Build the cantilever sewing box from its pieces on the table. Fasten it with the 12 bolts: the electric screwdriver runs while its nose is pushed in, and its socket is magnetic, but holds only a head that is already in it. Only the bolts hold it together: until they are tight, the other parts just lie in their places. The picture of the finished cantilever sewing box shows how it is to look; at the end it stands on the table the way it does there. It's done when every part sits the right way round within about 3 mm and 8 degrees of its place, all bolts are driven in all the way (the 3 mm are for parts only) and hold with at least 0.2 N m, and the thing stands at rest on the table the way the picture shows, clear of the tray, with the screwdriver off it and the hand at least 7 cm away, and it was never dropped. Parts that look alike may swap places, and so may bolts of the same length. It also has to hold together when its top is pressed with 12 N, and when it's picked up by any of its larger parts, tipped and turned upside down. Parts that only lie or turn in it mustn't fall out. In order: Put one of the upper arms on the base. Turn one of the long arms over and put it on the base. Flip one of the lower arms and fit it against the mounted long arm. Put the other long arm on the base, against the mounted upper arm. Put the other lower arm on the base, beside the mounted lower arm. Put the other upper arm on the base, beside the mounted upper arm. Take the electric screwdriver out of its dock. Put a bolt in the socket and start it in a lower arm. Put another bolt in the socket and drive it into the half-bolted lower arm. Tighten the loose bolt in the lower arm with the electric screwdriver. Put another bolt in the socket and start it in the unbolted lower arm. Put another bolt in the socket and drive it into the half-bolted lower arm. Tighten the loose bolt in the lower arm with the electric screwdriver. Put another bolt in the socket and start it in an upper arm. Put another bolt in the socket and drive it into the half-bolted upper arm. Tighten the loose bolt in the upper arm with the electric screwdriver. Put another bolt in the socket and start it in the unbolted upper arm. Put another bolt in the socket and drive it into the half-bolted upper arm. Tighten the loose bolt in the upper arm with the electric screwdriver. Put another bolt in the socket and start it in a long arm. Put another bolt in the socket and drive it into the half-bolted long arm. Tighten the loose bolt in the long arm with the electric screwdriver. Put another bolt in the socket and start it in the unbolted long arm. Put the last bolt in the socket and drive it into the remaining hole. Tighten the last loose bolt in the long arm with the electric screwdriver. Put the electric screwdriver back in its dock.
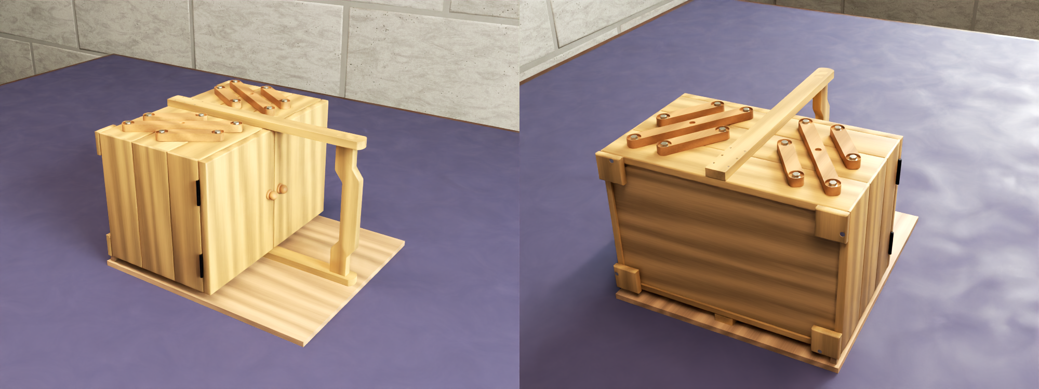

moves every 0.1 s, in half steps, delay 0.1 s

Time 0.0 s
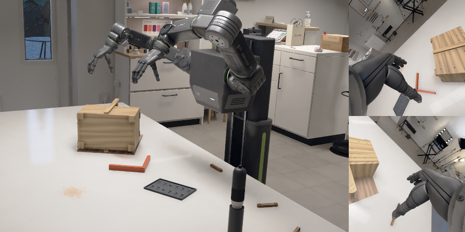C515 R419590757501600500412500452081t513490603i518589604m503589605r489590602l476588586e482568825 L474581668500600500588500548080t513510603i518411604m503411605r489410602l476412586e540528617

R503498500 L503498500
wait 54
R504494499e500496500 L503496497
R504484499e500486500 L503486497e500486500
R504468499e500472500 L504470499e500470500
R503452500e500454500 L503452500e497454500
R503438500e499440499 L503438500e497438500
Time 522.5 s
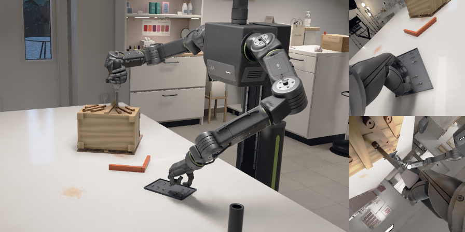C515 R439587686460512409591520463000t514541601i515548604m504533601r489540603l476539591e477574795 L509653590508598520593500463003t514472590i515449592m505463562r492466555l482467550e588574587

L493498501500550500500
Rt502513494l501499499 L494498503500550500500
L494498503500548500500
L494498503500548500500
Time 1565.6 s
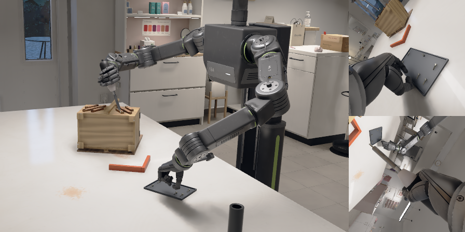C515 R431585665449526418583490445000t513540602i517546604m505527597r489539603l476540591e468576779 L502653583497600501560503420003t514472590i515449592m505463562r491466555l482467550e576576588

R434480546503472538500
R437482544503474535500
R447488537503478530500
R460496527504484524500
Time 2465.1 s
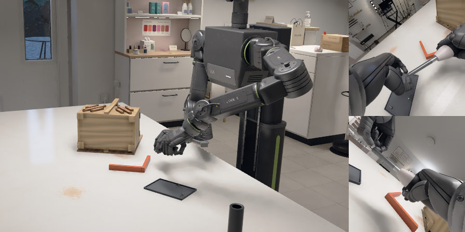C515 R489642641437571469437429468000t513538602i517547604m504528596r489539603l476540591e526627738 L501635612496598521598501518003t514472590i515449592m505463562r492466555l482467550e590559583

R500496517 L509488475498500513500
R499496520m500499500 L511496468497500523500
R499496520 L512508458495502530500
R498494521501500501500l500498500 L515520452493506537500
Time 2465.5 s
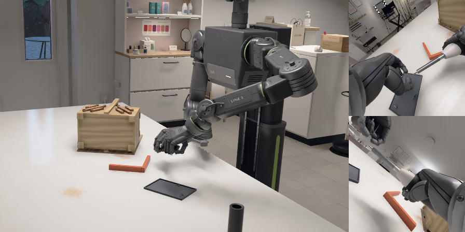C515 R489642643437571469437429468000t513538602i517547604m504528597r489539603l476540591e526627741 L502633607488597520598509518003t514472590i515449592m505463562r492466555l482467550e596560584

R497490520503496506500 L518532447495514535500
R494480520507492510500 L521542441493522531500
R491470520509486516500t498512495l500498499e465502530 L520546437495528521500
R488460519512480522500 L520548434494534511500
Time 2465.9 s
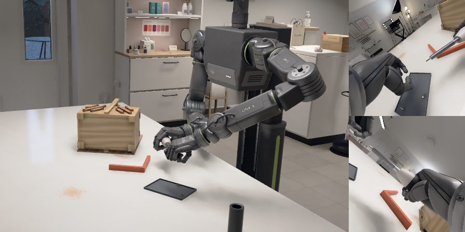C515 R488640646435569469440428465000t513538602i517547604m504528597r489539603l476540592e523628745 L504639598471594519596528509003t514472590i515449592m505463562r492466555l482467550e600563585

R485452519515474527500 L516544435496536498500
R484446518516472532500 L512540439496536487500e431484488
R484444518517470533500e441484545 L511536445496532476500
R484444518517470533500 L508532451495528466500e421486495
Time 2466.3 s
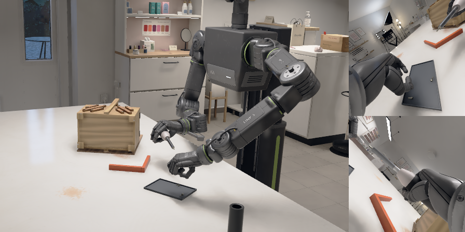C515 R485632648429561465458423452000t513539602i517547604m504528597r489539603l476540591e514627752 L507647587475594523595528489003t514472590i515449592m505463562r492466555l482467550e591561583

R485444519517470533500 L507526455495524463500
R484444521517470533500 L505524462494518464500e431496502
R482444519517470533500e431468543 L504518472495514469500
R482444519519470532500 L502512482495510477500
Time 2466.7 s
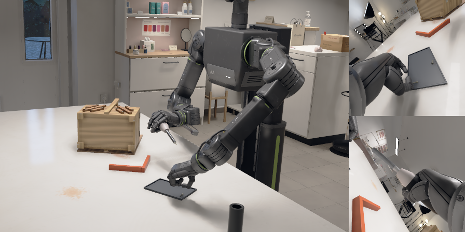C515 R482623651425551458482423438000t513539602i517547604m504528597r489539603l476540591e504622759 L509652580497597523597509476003t514472590i515449592m505463562r492466555l482467550e579560583

R482444519519470532500 L503506489496506484500
R482442519517470533500 L500500494
R482442519517470533500
R482444519517470533500
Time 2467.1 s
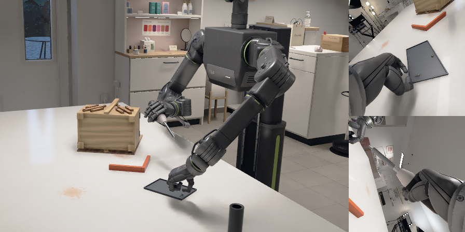C515 R479614653424542450507429429000t513539602i517547604m504528597r489539603l476540591e493615766 L509653578506598521596500473003t514472590i515449592m505463562r492466555l482467550e576559583

R482444519517470533500
R481444518517472533500
R481444518518472530500e430418533
R482442519518470530500
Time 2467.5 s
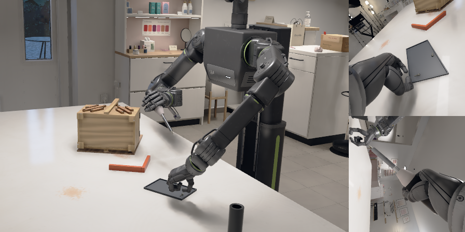C515 R476605655426533442532441426000t513539602i517547604m504528597r489539603l476540591e482605772 L509653578506598521596500473003t514472590i515449592m505463562r492466555l482467550e576559583

R480442519519470532500
R480444519519470532500
R478446521519470532500
R477450522519470532500
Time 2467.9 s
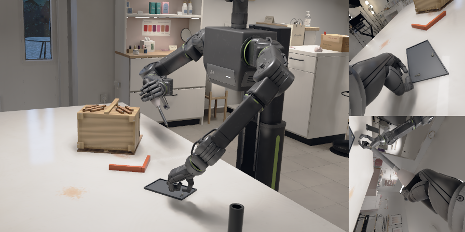C515 R473596658431527433554456428000t513539602i517547604m504528597r489539603l476540591e472589778 L509653578506598521596500473003t514472590i515449592m505463562r492466555l482467550e575559583

R472454526519470532500
R465460530519470532500
R459468533519470532500
R455472537519470532500
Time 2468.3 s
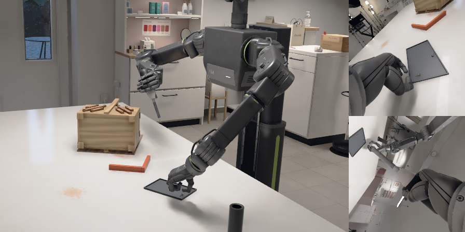C515 R469589661439522424572475435000t513539602i517547604m504528597r489539603l476540591e468574784 L509653578506598521596500473003t514472590i515449592m505463562r492466555l482467550e575559583

R454476538519470532500
R454476538519470532500
R454478538519470532500
R454480536519472532500
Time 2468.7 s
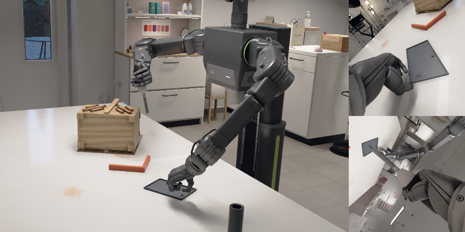C515 R462585667449519416585496447000t513539602i517547604m504528597r489539603l476540591e468562789 L509653578506598521596500473003t514472590i515449592m505463562r492466555l482467550e576559583

R458484534518476527500
R465492527516480523500
R474498522512486516500
R484504515507490510500
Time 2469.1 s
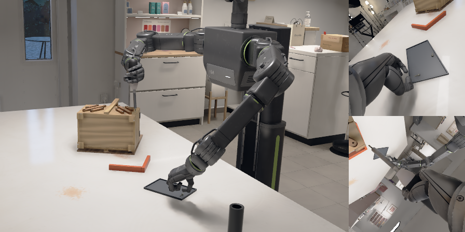C515 R456583672458520412590514460000t513539602i517547604m504528597r489539603l476540591e468556791 L509653578506598521596500473003t514472590i515449592m505463562r492466555l482467550e576559583

hold
hold
R501500501503500500500
hold
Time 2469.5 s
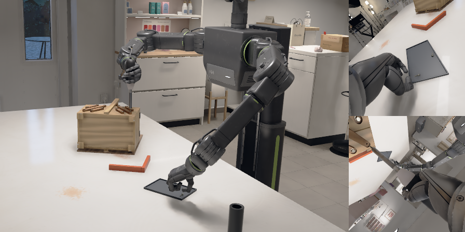C515 R454583673460520411591518463000t513539602i517547604m504528597r489539603l476540591e468556791 L509653578506598521596500473003t514472590i515449592m505463562r492466555l482467550e576559583

hold
hold
hold
hold
hold
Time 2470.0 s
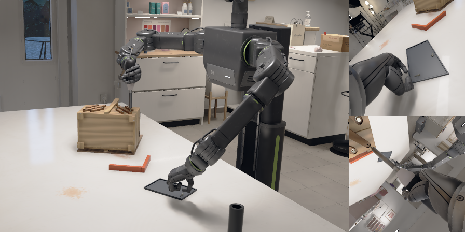C515 R454584673460521411591518463000t513539602i517547604m504528597r489539603l476540591e468556791 L509653578506598521596500473003t514472590i515449592m505463562r492466555l482467550e576559583

hold
hold
hold
hold
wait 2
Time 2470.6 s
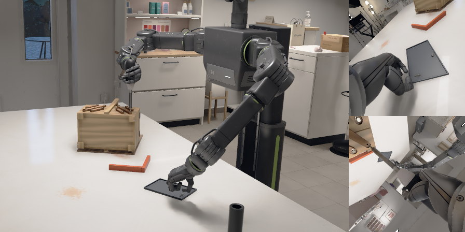C515 R454584673460521411591518463000t513539602i517547604m504528597r489539603l476540591e468556791 L509653578506598521596500473003t514472590i515449592m505463562r492466555l482467550e576559583

hold
hold
hold
hold
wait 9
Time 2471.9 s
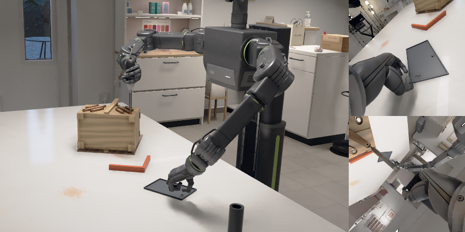C515 R454584673460521411591518463000t513539602i517547604m504528597r489539603l476540591e468556791 L509653578506598521596500473003t514472590i515449592m505463562r492466555l482467550e576559583

hold
hold
hold
hold
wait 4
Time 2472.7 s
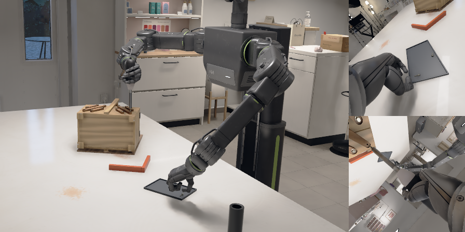C515 R454584673460521411591518463000t513539602i517547604m504528597r489539603l476540591e468556791 L509653578506598521596500473003t514472590i515449592m505463562r492466555l482467550e576559583

hold
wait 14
R500500503
hold
R501502501
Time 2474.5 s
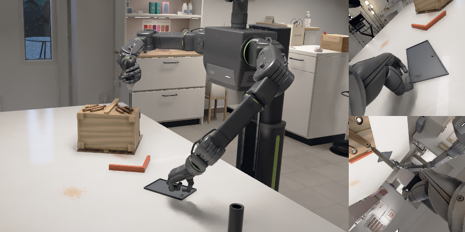C515 R454584673460521411591518463000t513539602i517547604m504528597r489539603l476540591e468556791 L509653578506598521596500473003t514472590i515449592m505463562r492466555l482467550e576559583

R501502501
R501502501
hold
R501502501
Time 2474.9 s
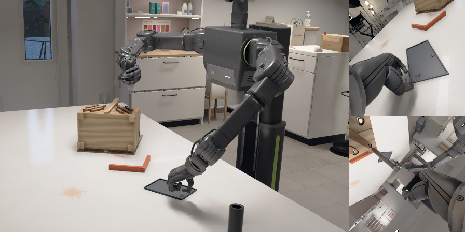C515 R454584673460521411591518463000t513539602i517547604m504528597r489539603l476540591e468556791 L509653578506598521596500473003t514472590i515449592m505463562r492466555l482467550e576559583

hold
hold
R503500503
R503500503
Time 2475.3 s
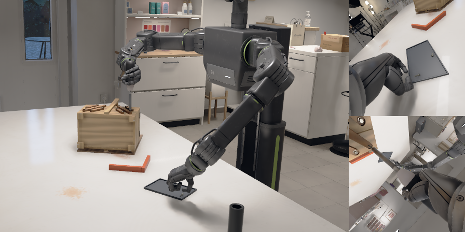C515 R454585673460521411591518463000t513539602i517547604m504528597r489539603l476540591e468557791 L509653578506598521596500473003t514472590i515449592m505463562r492466555l482467550e576559583

hold
R501500501
R501500501
R501500501
hold
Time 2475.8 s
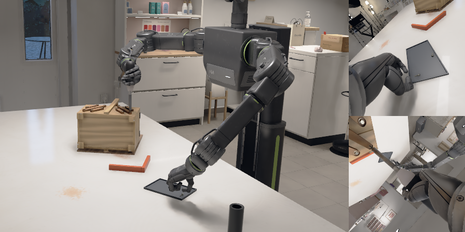C515 R454585673460521411591518463000t513539602i517547604m504528597r489539603l476540591e468557791 L509653578506598521596500473003t514472590i515449592m505463562r492466555l482467550e576559583

hold
R501500501
R500500503
hold
R500500503
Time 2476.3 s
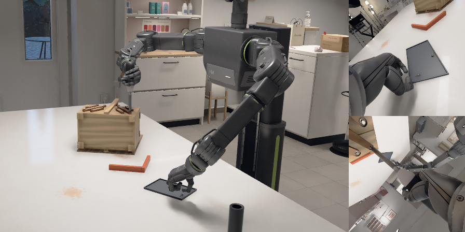C515 R454586673460521411591518463000t513539602i517547604m504528597r489539603l476540591e468557791 L509653578506598521596500473003t514472590i515449592m505463562r492466555l482467550e576559583

hold
R501502501
hold
hold
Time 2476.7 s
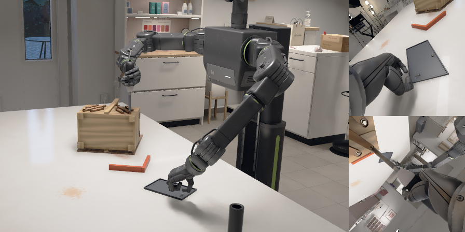C515 R453586673460521411591518463000t513539602i517547604m504528597r489539603l476540591e468557790 L509653578506598521596500473003t514472590i515449592m505463562r492466555l482467550e576559583

R500500503
R501502504
hold
R503502503
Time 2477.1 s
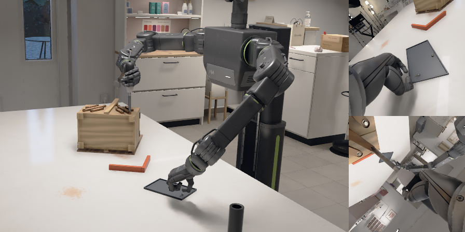C515 R453587673460521411591518463000t513539602i517547604m504528597r489539603l476540591e468558791 L509653578506598521596500473003t514472590i515449592m505463562r492466555l482467550e576559583

R501498501
hold
hold
hold
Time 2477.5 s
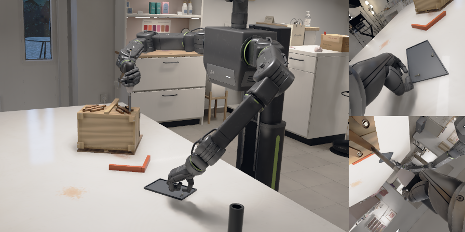C515 R453587673460521411591518463000t513539602i517547604m504528597r489539603l476540591e468558790 L509653578506598521596500473003t514472590i515449592m505463562r492466555l482467550e575559583

hold
hold
hold
hold
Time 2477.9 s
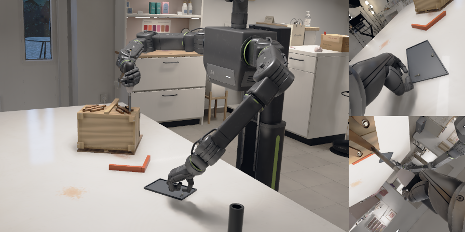C515 R453587673460521411591518463000t513539602i517547604m504528597r489539603l476540591e468558790 L509653578506598521596500473003t514472590i515449592m505463562r492466555l482467550e576559583

hold
hold
hold
hold
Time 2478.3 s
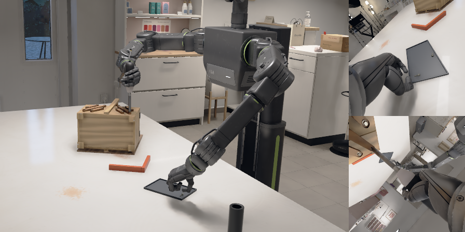C515 R453586673460521411591518463000t513539602i517547604m504528597r489539603l476540591e468558790 L509653578506598521596500473003t514472590i515449592m505463562r492466555l482467550e576559583

hold
hold
hold
hold
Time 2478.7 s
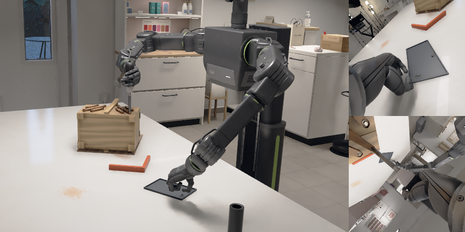C515 R453586673460521411591518463000t513539602i517547604m504528597r489539603l476540591e468558790 L509653578506598521596500473003t514472590i515449592m505463562r492466555l482467550e576559583

hold
hold
hold
hold
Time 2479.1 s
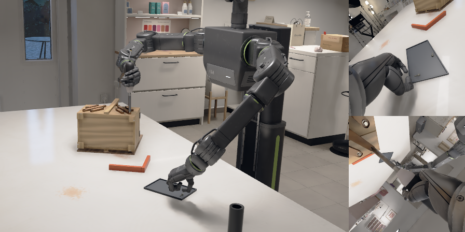C515 R453586673460521411591518463000t513539602i517547604m504528597r489539603l476540591e468558790 L509653578506598521596500473003t514472590i515449592m505463562r492466555l482467550e576559583

hold
hold
hold
hold
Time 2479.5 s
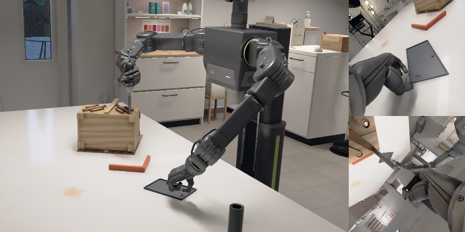C515 R453586673460521411591518463000t513539602i517547604m504528597r489539603l476540591e468558790 L509653578506598521596500473003t514472590i515449592m505463562r492466555l482467550e576559583

hold
hold
hold
hold
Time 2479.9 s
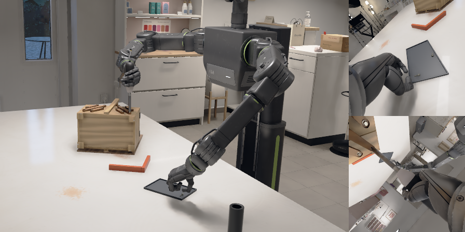C515 R453586673460521411591518463000t513539602i517547604m504528597r489539603l476540591e468558790 L509653578506598521596500473003t514472590i515449592m505463562r492466555l482467550e576559583

hold
hold
hold
hold
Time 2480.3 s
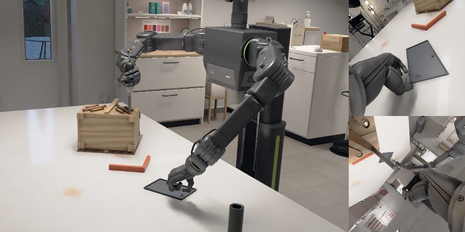C515 R453586673460521411591518463000t513539602i517547604m504528597r489539603l476540591e468558790 L509653578506598521596500473003t514472590i515449592m505463562r492466555l482467550e576559583

hold
hold
hold
hold
